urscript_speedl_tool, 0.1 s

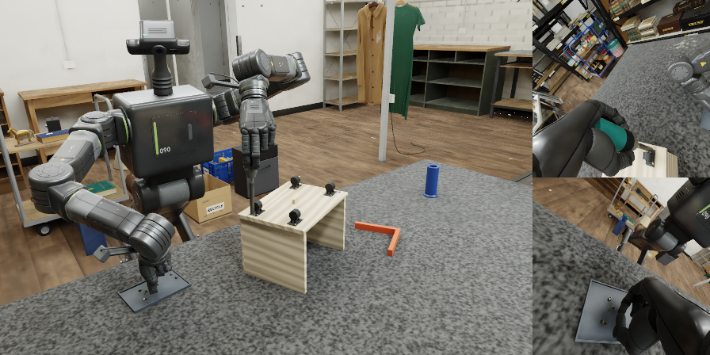R -298 588 827, 0 100 1, -36 0 93, 0, tips 18 39 107, 19 52 108, 7 44 66, -10 41 59, -22 41 54. L -47 294 883, -2 100 1, -9 -2 100, 29, tips 15 -20 124, 24 -64 125, 6 -64 125, -10 -43 57, -22 -42 51. Base. Camera 600, -2 35 94, 100 4 0

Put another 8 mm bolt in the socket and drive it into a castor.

speedl(in_tool([0.000, 0.000, 0.000, 0.00, 0.00, 0.00]), a=5) # right
rq_move(255) # right
set_thumb([0.000, 0.000, 0.000]) # right
set_index([0.000, 0.000, 0.000]) # right
set_middle([0.000, 0.000, 0.000]) # right
set_ring([0.000, 0.000, 0.000]) # right
set_little([0.000, 0.000, 0.000]) # right
speedl(in_tool([0.000, 0.000, 0.000, 0.00, 0.00, 0.00]), a=5) # left
rq_move(217) # left
set_thumb([0.000, 0.000, 0.000]) # left
set_index([0.000, 0.000, 0.000]) # left
set_middle([0.000, 0.000, 0.000]) # left
set_ring([0.000, 0.000, 0.000]) # left
set_little([0.000, 0.000, 0.000]) # left
set_base([0.000, 0.000, 0.00])
